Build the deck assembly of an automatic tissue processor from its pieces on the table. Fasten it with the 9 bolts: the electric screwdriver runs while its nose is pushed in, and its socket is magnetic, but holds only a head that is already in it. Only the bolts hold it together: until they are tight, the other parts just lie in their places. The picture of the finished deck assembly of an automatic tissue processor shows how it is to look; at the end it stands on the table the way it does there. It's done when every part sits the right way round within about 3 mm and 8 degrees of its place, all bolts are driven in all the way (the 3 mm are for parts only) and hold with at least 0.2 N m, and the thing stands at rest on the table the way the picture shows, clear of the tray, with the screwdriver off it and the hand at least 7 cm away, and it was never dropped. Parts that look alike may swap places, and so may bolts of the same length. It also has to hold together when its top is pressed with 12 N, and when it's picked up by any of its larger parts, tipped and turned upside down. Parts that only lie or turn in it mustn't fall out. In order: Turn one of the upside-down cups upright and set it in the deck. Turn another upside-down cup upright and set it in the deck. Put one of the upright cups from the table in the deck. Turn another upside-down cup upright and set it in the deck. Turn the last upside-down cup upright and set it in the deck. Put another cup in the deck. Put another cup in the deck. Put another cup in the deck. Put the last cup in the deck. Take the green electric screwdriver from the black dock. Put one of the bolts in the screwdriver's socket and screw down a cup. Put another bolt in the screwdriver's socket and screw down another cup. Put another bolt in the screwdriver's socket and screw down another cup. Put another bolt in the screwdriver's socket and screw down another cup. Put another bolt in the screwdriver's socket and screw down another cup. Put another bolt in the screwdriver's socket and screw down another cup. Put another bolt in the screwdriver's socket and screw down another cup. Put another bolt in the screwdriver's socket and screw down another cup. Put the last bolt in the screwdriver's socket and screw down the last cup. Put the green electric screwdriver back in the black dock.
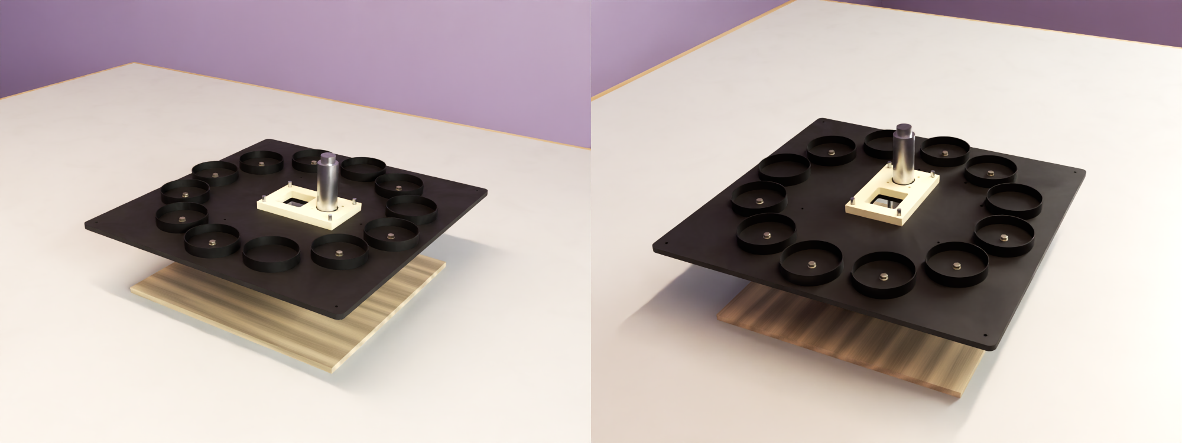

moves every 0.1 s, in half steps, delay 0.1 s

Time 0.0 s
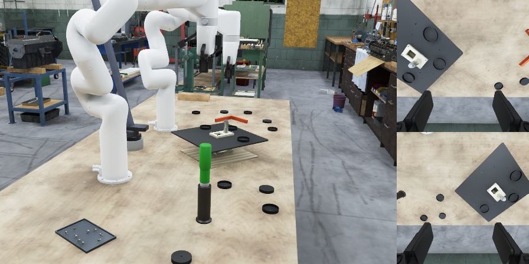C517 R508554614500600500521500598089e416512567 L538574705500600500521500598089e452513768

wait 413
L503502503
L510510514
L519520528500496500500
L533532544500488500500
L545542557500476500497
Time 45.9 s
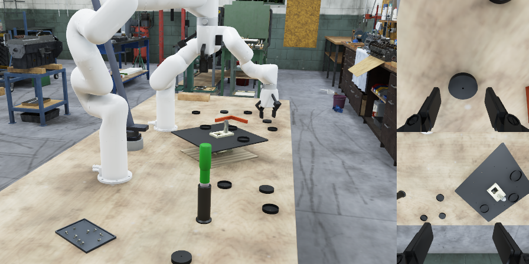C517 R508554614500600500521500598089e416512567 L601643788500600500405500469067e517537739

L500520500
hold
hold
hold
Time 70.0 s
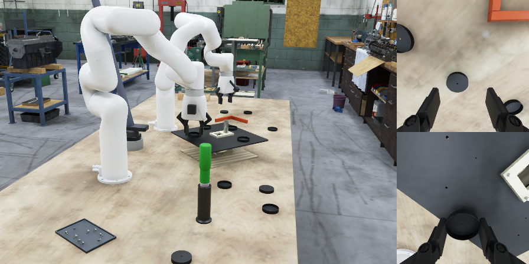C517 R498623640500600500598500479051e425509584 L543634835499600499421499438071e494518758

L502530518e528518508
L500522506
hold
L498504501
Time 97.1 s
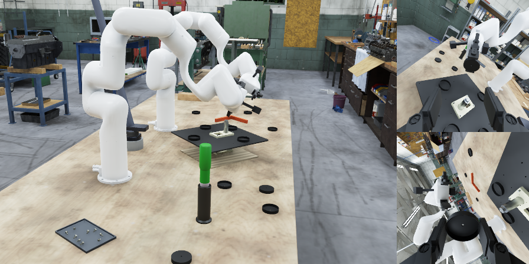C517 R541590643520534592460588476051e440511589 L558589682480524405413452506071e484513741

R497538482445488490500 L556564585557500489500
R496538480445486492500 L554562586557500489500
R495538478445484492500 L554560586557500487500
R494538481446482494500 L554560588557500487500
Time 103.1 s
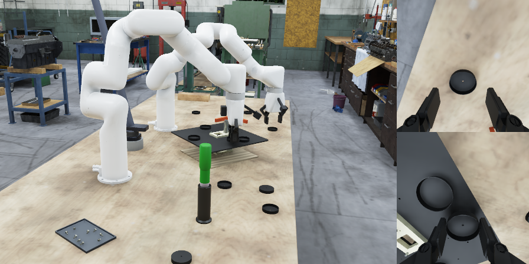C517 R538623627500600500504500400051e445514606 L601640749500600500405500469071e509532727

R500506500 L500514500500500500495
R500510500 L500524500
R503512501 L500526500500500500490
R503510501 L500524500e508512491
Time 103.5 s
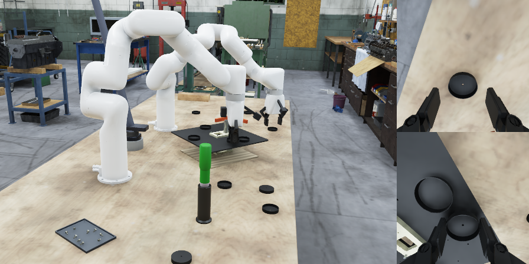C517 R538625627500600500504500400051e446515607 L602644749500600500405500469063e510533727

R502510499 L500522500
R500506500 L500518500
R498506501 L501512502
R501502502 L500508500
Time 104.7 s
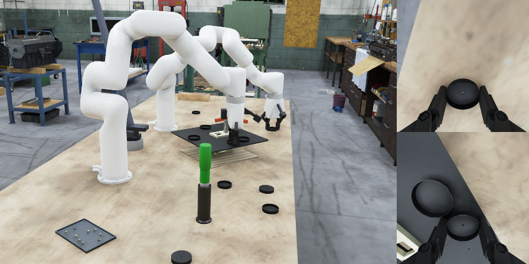C517 R538626628500600500504500400051e446515608 L602648749500600500405500469051e512535726

L500500500500500500490
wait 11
R499500498
hold
R501500497
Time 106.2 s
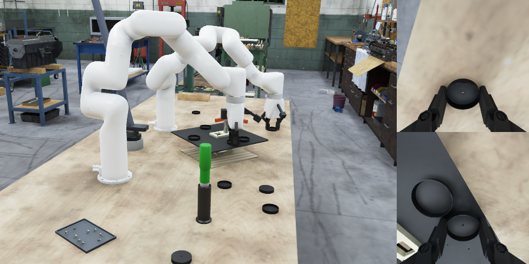C517 R538626627500600500504500400051e446515608 L602648749500600500405500469051e512535726

hold
hold
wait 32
R500500500500500500515
R500500500500500500506
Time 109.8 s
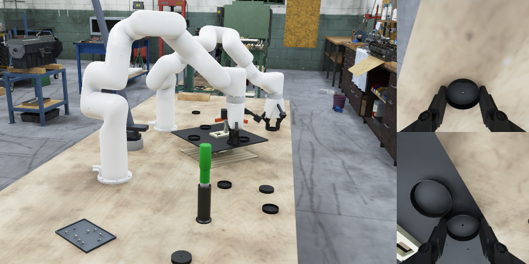C517 R538626627500600500504500400051e446515608 L602648749500600500405500469051e512535726

hold
hold
R500494500 L499492498
R499480498 L499480496
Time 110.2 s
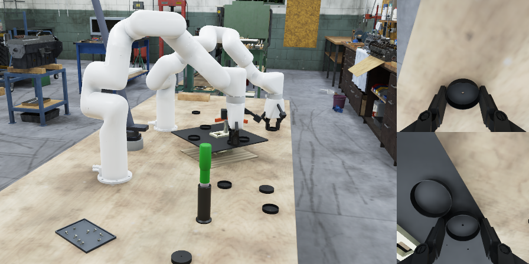C517 R538626627500600500504500400057e446515608 L601647749500600500405500469051e512535726

R506468486 L493464483
R519464459500496500500 L479454460
R527480427500486500504 L469448434
R532500402501472502500 L462444418
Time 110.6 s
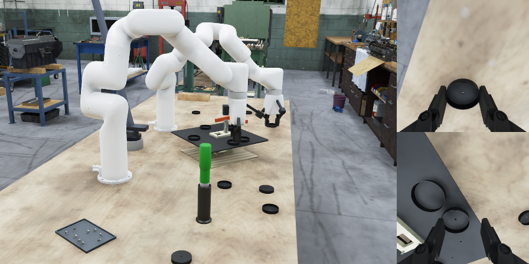C517 R541620619501600500508500400057e446514603 L598639741501600500405501469051e505529725

R534520393501460502508 L457446415
R540522391500456500500 L456444413e438464490
R540522393500454500506 L454450414
R540528391500452500500 L455452407
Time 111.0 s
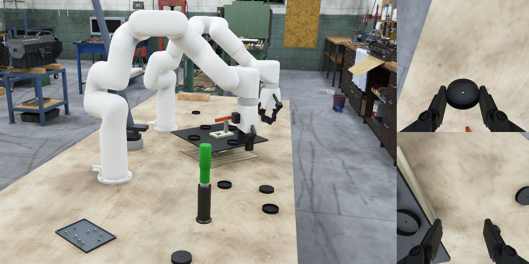C517 R549624598499600500537500407070e453517603 L589628724501600499405501469051e492521723

R540530391500454500500 L455458407
R540530391499454498500 L453460403
R538530394501456497503e557530487 L454466399
R535530403502464499500 L453474402
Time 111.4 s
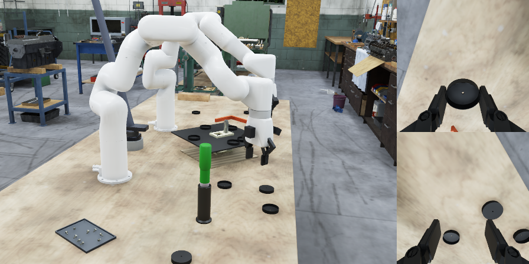C517 R556629578500600499562500421071e462521601 L581620707501600500405501469051e485517724

R529532424500474500500 L451482402
R521530447499486498500 L451484404
R513532467 L450488398e476498484
R508526485 L452494398
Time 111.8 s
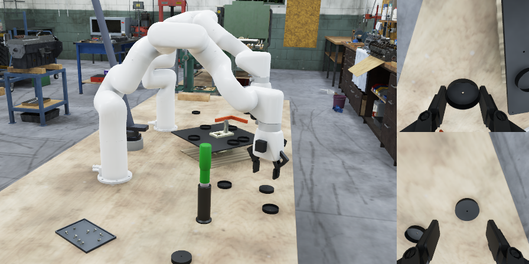C517 R561637563499600500574500433072e473528598 L570616685500600500405500469051e478516724

R505518496 L452500398
L455504401
L455506403
R500500500 L459510414
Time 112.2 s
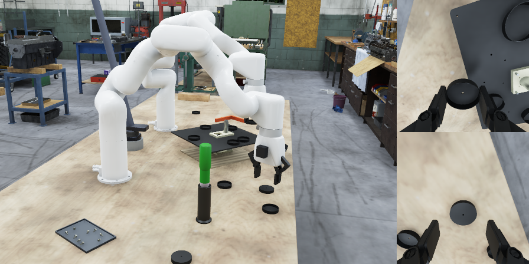C517 R562639563500600500574500432072e474529598 L560617664500600500405500469051e476517718

L464512430
L471518448
L482524470
L493526485
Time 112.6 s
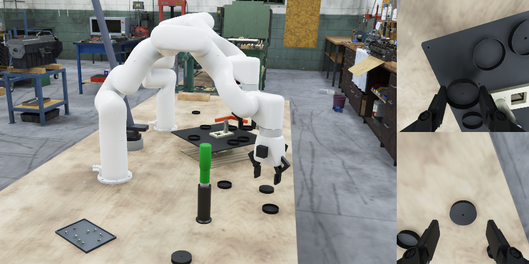C517 R562639563500600500574500432072e474529598 L554620653500600500405500469051e476519713

L499518496
L503510503
hold
hold
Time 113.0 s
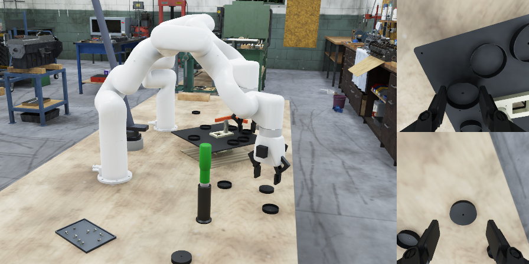C517 R562639563500600500574500432072e474529598 L554623652500600499405500469051e476520712

L498500501
hold
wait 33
R500502500500500500497
R500508500 L500502500
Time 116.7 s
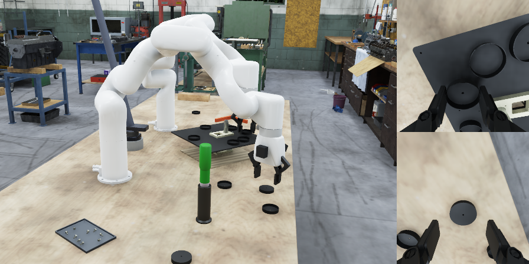C517 R562639563500600500574500432072e474529598 L554623652500600500405500469051e476520712

R501516502500500500494 L500506500
R501524502 L501512502
R502526499 L501516502
R502526499 L502514499
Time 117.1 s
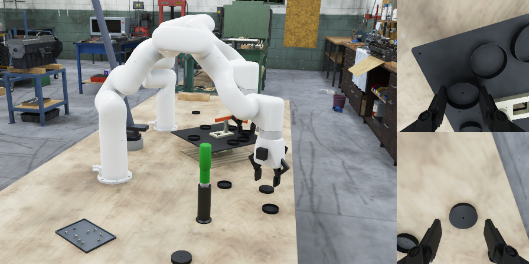C517 R562643563500600500574500433066e476531598 L554624652500600500405500469051e476520712

R504520501 L501510497
R501518502 L502506499499500498500
R499514498500500500503
hold
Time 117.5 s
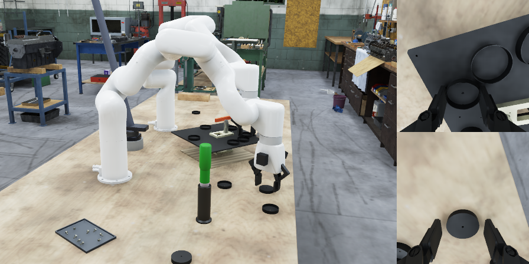C517 R562646563500600500574500433066e478532598 L554626652500600500405500469051e477521711

R500502500
R500500500500500500460
R500500500500500500460
R500500500500500500460
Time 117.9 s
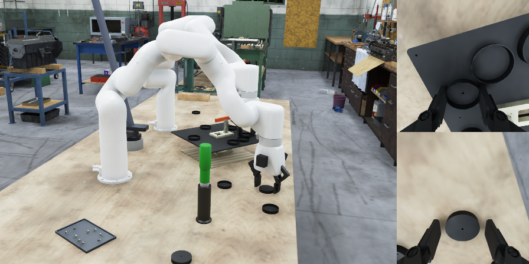C517 R562648563500600500574500433069e478533598 L554626652501600500405500469051e477521711

hold
R500500500500500500460
R500500500500500500460
R500500500500500500490
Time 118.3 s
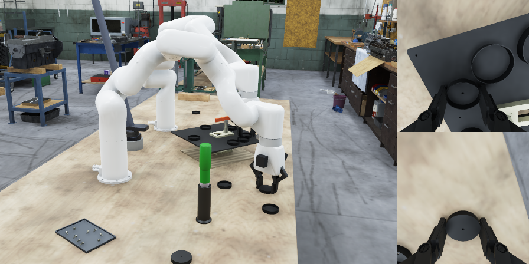C517 R562648563500600500574500433051e478533598 L554626652501600500405500469051e477521711

R500500500500500500490
R500500500500500500490
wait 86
L500500500500500500515
L500500500500500500506
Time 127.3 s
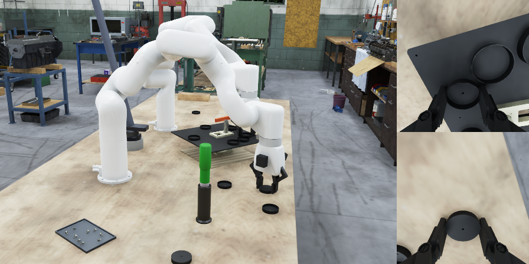C517 R562647563500600500574500433051e478533598 L554626652501600500405501469051e477521711

hold
hold
hold
hold
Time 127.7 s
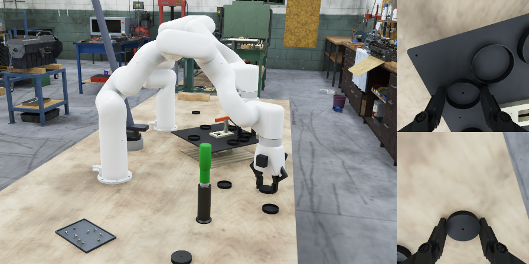C517 R562647563500600500574500433051e478533598 L554626652501600500405501469057e477521711

R501492502 L500494500
R499480503 L500484500
R497462516504498499500 L500462500496496501504e490490514
R490448535508496498500 L497442499489492504500
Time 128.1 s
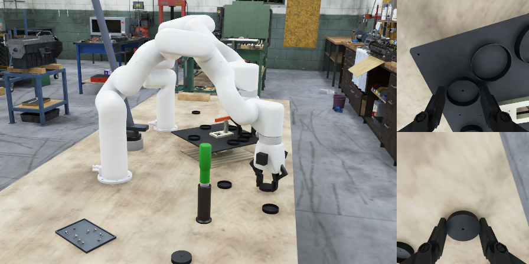C517 R562644564500600501574500433051e476530598 L554623652500600499405500468057e476520712

R483436560520492496500 L496434499475482508500
R478426578535488491500 L491440499458472513500
R474422584551484488500 L489450499448464520507
R475424587560482484500 L487456493447464525500
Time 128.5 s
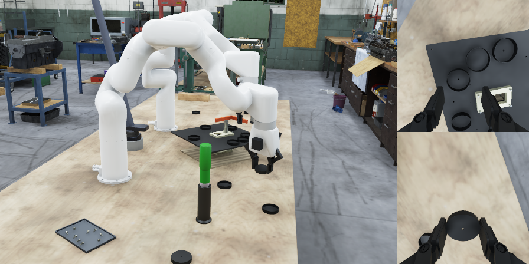C517 R558631576505598517578507438051e468523595 L553612652496597478411486456063e474515721

R473422590565480480500 L487456493446464527500
R474422592566480475500 L489456497447466531500
R476422591567480473500 L487460498446468536505
R476422591566482471500 L487458498447470537500
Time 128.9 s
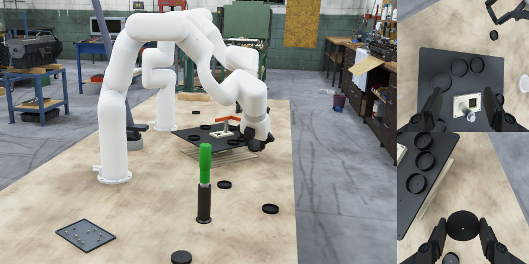C517 R553614597514577563589518458051e455515586 L550602651487577438433447448069e473511734

R477422587564486470500 L487458500447474539500
R477420587565488467500 L487456500448476543500
R477420587565490465500 L489456499449480545503
R477422587563492466500 L489456499449484545500
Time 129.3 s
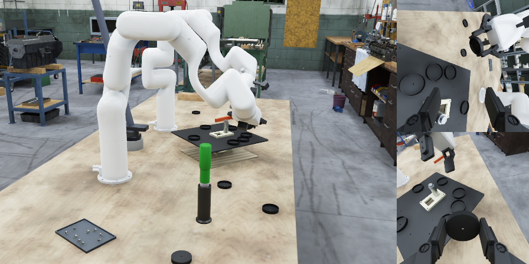C517 R548600613519545587595513472051e451514584 L548594651482550415457419461070e473511738

R477424582557494468500 L490458501452488546500
R477430574547496475500 L492460500457492543500
R479440561534498481500 L492460500463496537500
R482452552522500489500 L493460504470498530500
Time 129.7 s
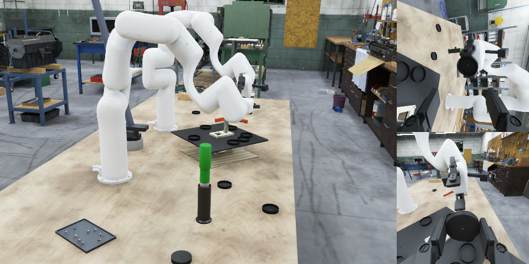C517 R543584630521506598598501479051e449513584 L545584651480512403490401490072e477512736

R487468538511500495500 L490466503479500519500
R489476526 L490474501489500512500
R494486514 L492482500495500506500
R498494507
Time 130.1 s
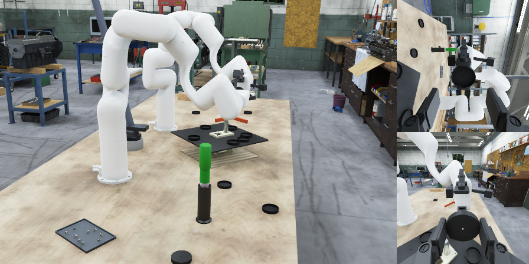C517 R541578636521500598598500479051e445512585 L544578651480501402499400499072e477512737

R499500503
hold
hold
hold
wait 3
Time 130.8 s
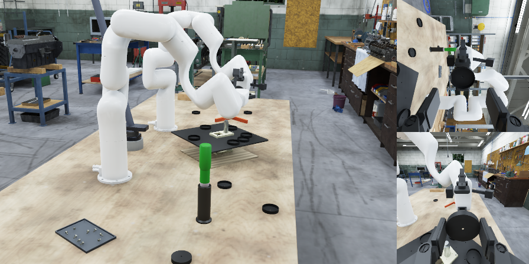C517 R541578636521500598598500479051e445512585 L544578651479501402500400499072e477512737

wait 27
L499500496500500500503
L496500489
L495500476500500500492
L493502464
L491502459
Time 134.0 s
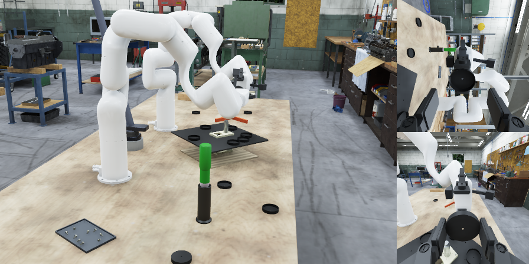C517 R541578636521500598598500479051e445512585 L543578647479501402500400499072e477512736

L492502461
L496500472
L498500482
L496498489
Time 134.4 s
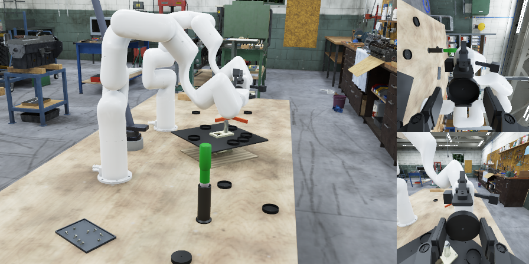C517 R541578636521500598598500479051e445512585 L542578641479501402500400499064e477512734

L498498494
hold
hold
L500500500500500500460
L500500500500500500460
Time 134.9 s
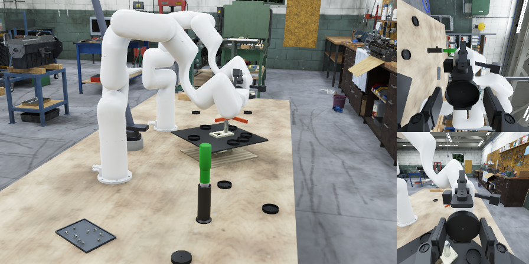C517 R541578636521500598598500479051e445512585 L541578640479501402500400499064e477512734

L500500500500500500460
L500500500500500500460
L500500500500500500460
L500500500498500501490
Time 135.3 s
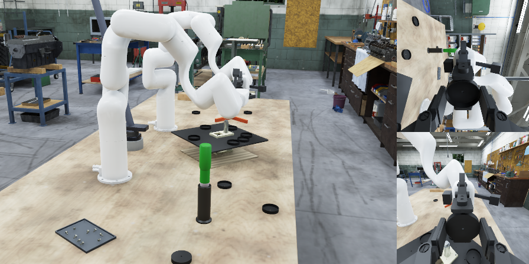C517 R541578636521500598598500479051e445512585 L541578640479501402500400499051e477512734

L500500500498500501490
L500500500500500500490
hold
hold
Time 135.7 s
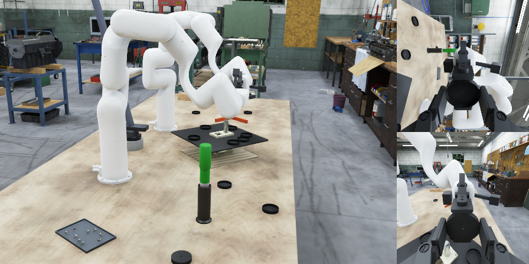C517 R541578636521500598598500479051e445512585 L541578640479500402500400500051e477513733

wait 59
R500500500500500500515
hold
hold
hold
hold
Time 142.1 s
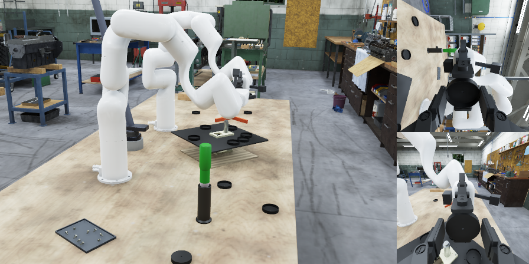C517 R541578636521500598598500479066e445512585 L541578640479500402500400500051e477513733

hold
hold
R498500488 L499502504
R494500473 L495504512
R492490446 L488512516503500497500
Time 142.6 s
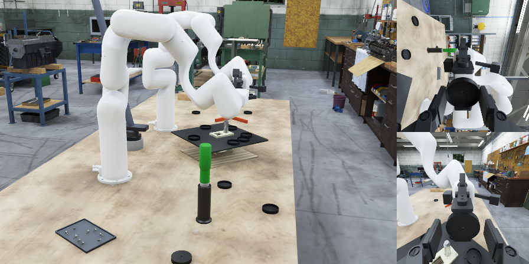C517 R541578634521500598598500479066e445512585 L541579641479500402500400500051e477512734

R486476429 L478520515511500495500
R482466407496500501500 L464528513518502490500
R476464401493500504500 L458534513525502486500
R472468396487500506500 L454538512535502483500
